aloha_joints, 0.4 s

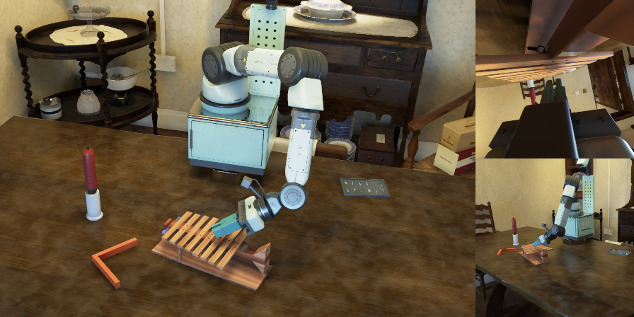R joints -48 67 -19 96 -46 56 -27, 455 61 94, 23 -83 -50, 97 25 3, 6. Camera 1684 339 1072, -84 -16 -51, -21 98 4
[-0.843, 1.173, -0.327, 1.667, -0.809, 0.983, -0.475, 0.06]

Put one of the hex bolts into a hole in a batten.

[-0.843, 1.177, -0.327, 1.665, -0.808, 0.980, -0.472, 0.00]
